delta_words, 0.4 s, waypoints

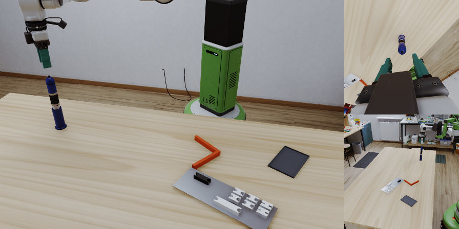R -479 423 1057, -1 100 -1, -50 0 86, 58. Base. Camera 721, 0 53 85, 100 0 0

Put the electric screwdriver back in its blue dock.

done
